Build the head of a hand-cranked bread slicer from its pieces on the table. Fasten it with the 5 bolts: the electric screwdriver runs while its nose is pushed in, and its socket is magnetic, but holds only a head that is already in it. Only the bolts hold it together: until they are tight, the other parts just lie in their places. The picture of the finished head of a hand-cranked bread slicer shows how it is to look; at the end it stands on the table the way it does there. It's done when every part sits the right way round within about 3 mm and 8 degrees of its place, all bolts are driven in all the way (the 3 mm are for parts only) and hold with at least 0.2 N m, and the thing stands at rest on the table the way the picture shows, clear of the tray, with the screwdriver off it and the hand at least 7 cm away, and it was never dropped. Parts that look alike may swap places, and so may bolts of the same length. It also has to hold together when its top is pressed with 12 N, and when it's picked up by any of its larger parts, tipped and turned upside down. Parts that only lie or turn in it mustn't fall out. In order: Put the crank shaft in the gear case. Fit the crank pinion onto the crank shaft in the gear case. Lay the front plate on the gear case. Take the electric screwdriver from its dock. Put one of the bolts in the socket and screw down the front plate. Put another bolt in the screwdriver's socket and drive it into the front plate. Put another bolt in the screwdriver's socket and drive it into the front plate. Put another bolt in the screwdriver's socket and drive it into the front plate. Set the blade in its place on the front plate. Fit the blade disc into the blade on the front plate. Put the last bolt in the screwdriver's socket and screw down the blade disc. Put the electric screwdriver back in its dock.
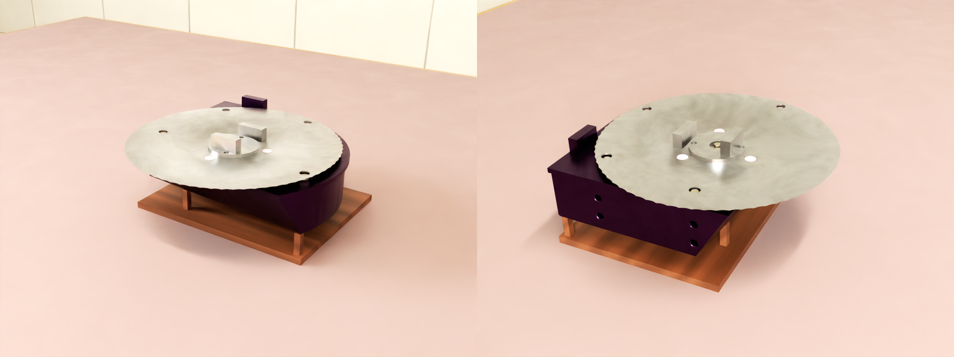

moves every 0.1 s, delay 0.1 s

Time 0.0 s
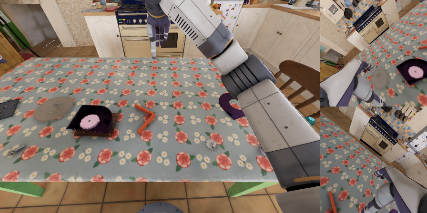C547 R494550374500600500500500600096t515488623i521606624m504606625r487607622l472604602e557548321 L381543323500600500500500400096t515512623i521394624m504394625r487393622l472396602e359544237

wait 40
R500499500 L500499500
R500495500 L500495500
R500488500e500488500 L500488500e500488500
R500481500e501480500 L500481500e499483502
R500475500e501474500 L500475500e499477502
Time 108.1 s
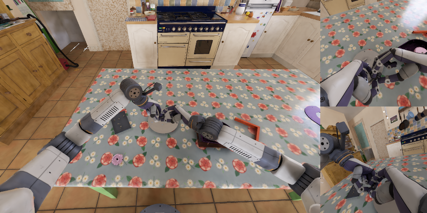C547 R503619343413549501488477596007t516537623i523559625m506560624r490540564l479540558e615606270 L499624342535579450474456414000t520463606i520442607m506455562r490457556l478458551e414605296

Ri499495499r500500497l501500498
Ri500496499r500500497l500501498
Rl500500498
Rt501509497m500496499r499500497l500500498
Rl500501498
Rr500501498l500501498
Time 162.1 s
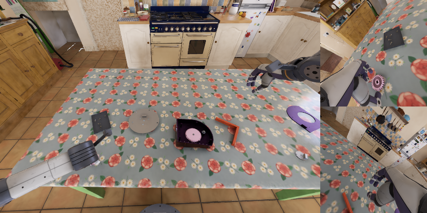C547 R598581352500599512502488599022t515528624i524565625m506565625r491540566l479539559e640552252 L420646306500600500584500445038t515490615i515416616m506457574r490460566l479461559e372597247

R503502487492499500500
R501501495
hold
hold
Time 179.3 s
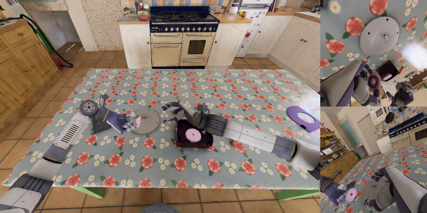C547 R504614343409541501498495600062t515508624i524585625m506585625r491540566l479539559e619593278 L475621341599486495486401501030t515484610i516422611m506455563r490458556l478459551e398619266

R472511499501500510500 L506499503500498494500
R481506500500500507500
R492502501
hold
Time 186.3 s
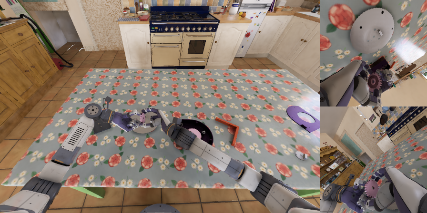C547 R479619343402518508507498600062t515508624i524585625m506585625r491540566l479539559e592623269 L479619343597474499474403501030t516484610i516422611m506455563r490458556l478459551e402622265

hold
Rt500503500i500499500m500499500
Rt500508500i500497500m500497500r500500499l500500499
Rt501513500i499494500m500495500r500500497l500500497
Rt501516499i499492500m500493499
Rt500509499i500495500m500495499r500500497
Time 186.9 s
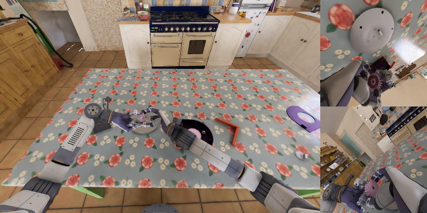C547 R479619343402518508507498600051t515516624i523581625m506581625r491540564l479539558e592623269 L479619343597474499474403501030t516484610i516422611m506455563r490458556l478459551e403622265

Rr500500497l501501498
Rt500509498i500496499m500496499l501501498
Rt501511498i499495499r500500497l501501498
Rr499500497l500500498
Rt501514498i499493499m500493499l500500498
Rr500501498l500500498
Rr500501498l500501498
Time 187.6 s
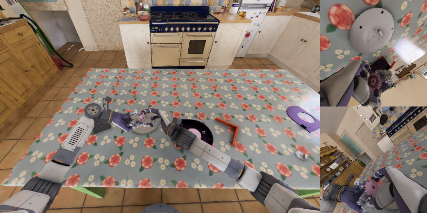C547 R479619343402518508507498600048t515517624i523579625m506579625r490540558l479540553e592623269 L479619343597474499474403501030t516484610i516422611m506455563r490458556l478459551e403622265

hold
Rt500515498r499501499
Ri500494500r500502499l500501499
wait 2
Lt500495499i500504499
Rr499501500 Lt500499500i500501500
Lt499502504i500498504
Lt499503506i500497506
Li500497506
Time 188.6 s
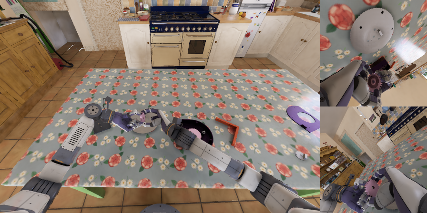C547 R479619343402518508507498600048t515517624i524579625m506579625r490543556l478542551e592623269 L479619343597474499474403501031t516484610i516421612m506455563r490458556l478459551e403622265

hold
Lt501501502i500500502
Ri500494499
Rt501513498
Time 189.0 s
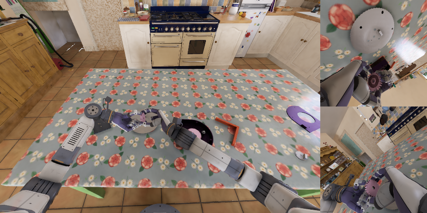C547 R480619343402518508507498600047t515518624i523579625m506579625r490543556l478542551e592623269 L479619343597474499474403501036t515487616i516418618m506455563r490458556l478459551e403622265

hold
L497501500
L490504500
L483506500i500501500
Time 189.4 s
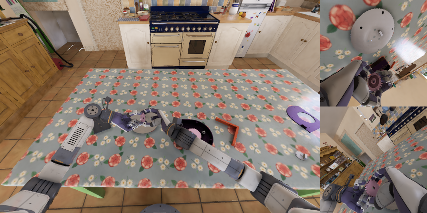C547 R479619343402518508507498600047t515518624i524578625m506579625r490543556l478542551e592623269 L478620343597474499474403501036t516488617i516418619m506455563r490458556l478459551e402622265

L480506500t500501500i500499500m500501503r500501502l500501501
L481505501t500503500i500498499m500501506r500503503l501503503
L484505501i499497499r500502506l501502505
L490503500t499503500m500500506r500501504
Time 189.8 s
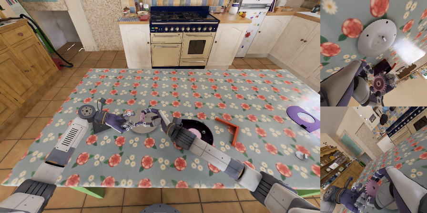C547 R479619343402518508507498600047t515518624i524578625m506579625r490543556l478542551e592623269 L470622344597474499474403501038t516489617i516417618m506456567r490460558l479461553e400621263

L496502500m500500506r500500503
Li500499500r500500502l500499503
L500500500r500500502
Ri499494500 Lm500500501r500500502l500500503
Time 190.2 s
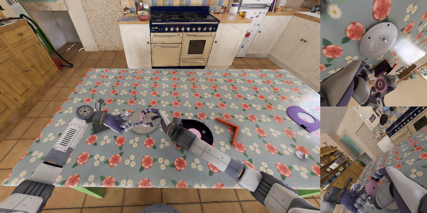C547 R479619343402518508507498600047t515518624i524578625m506579625r490543556l478542551e592623269 L469623344597474499474403501040t515491617i515415618m506456573r490460563l479460557e399620263

Lr500500502
Rt502514498 Lr500500502
hold
hold
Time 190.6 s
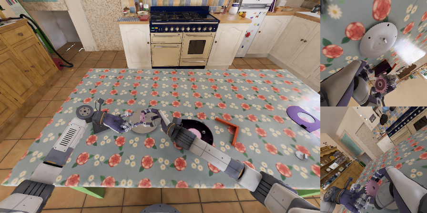C547 R479619343402518508507498600047t516518624i524579626m506579625r490543556l478542551e592623269 L469623343597474499474403501041t515491617i515415618m506456574r490460565l479461559e399620263

Rt501513498 Lr500500501
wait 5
Rt500513498
hold
hold
hold
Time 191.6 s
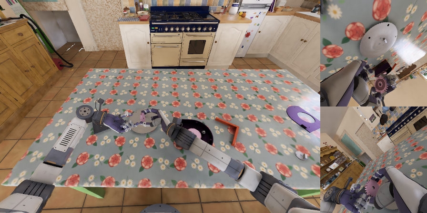C547 R479619343402518508507498600046t515518624i524579626m506579625r490543556l478542551e592623269 L469623343597474499474403501041t515491617i515415618m506456574r490460566l479461559e399620263

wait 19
Rm500494499
hold
hold
hold
hold
hold
Rt501513498
R505500499500499497500e510491507 L497498501503501502500
R516501499499498491500 L491495503509502505500
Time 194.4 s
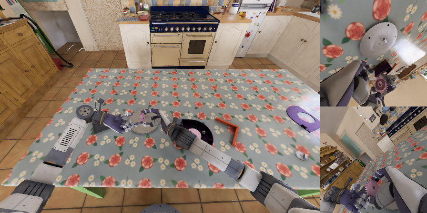C547 R479619343402518508507498600047t515518624i524579626m506580625r490543556l478542551e592623269 L469623343597474499474403501041t515491617i515415618m506456574r490460566l479461559e399620263

R529502499499497485500 L483490505516505510500
R539503499499495479500 L476486505522508514500
R545503498500494475500 L472483505527509517500
R547503497500494474500e543432519 L473482503528510518500
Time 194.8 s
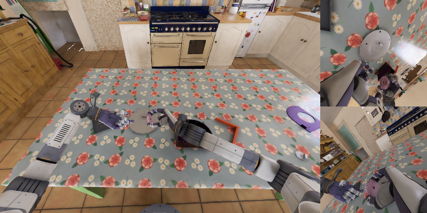C547 R490621342407537503503498600046t515518624i523579626m506580625r490543556l478542551e607609277 L462620345599489488487403481041t515491617i515415618m506456574r490460566l479461559e394616265

R548503496500493474500 L472480502528512520500
R547504497500493474500 L472481503527513521500
R548504497501493473500 L470481503527513522500
R547504497502493473500 L468481502526513522500
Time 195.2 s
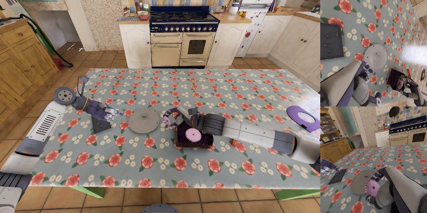C547 R511623340427568496493498600046t515518624i523579626m506580625r490543556l478542551e622582282 L450613345593525474507418444041t515491617i515415618m506456574r490460566l479461559e385607267

R547503496503493474500 L465478502525513523500
R546504495503493474500 L463476502523514524500
R546506494503494474500e510478490 L464474502522514525500
R545508494504494474500 L465472502521514526500
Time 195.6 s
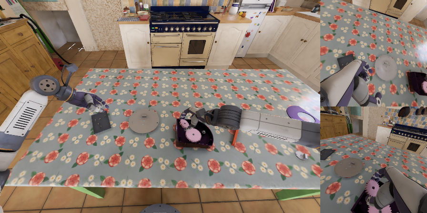C547 R532626339459591494483498599046t515518624i523579626m506580625r490543556l478542551e629569278 L434606346572564474516448416041t515491617i515415618m506456574r490460566l479461559e377596266

R544509495505494475500 L464469501520514528500
R540511495504495478500 L463467499518514529500
R530513496503496484500 L463467498516513528500
R514515498502498492500 L468471498513511525500
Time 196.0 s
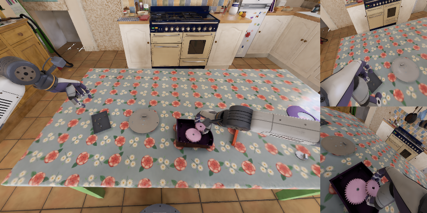C547 R552630337493600498475500597046t515518624i523579626m506580625r490543556l478542551e633564273 L417594347536592486511481403041t515491617i515415618m506456574r490460566l479461559e370584264

R504514500 L474476499511508522500
R499508500500500499500 L481482499508506516500
L488489499504504510500
L495495499
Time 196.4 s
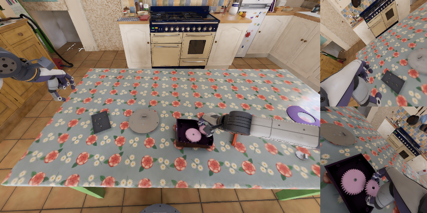C547 R556635336500600500473500596046t515518624i523579626m506580625r490543556l478542551e633565272 L404584347504600499501499400041t515491617i515415618m506456574r490460566l479461559e366576261

hold
hold
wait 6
Rt502513498
hold
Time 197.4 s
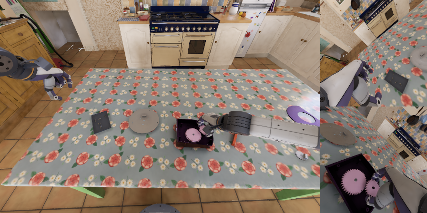C547 R556635336500600500473500596046t515518624i523579626m506580625r490543556l478542551e633565272 L403582347500600500500500400041t515491617i515415618m506456574r490460566l479461559e366575261

hold
Rt501513498
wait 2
Rt500513498
hold
